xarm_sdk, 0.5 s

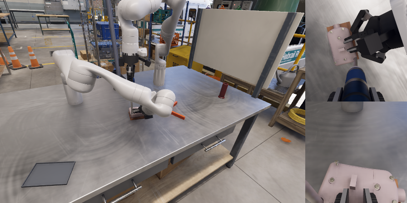R 419 -35 61, -79 10 -61, 12 99 1, 19. L 399 -84 235, 1 0 -100, 87 -50 1, 33. Camera 1053 -381 554, -71 47 -52, 52 85 6
right.set_servo_cartesian([419.2, -35.1, 61.2, 179.3, -52.5, 173.4])
right.set_gripper_position(185)
left.set_servo_cartesian([399.3, -83.8, 235.1, 179.5, -0.1, 60.1])
left.set_gripper_position(332)

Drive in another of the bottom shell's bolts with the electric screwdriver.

right.set_servo_cartesian([418.0, -36.2, 52.2, 179.9, -52.1, 172.8])
left.set_servo_cartesian([399.1, -82.8, 229.9, 179.8, -0.2, 60.1])
left.set_gripper_position(200)
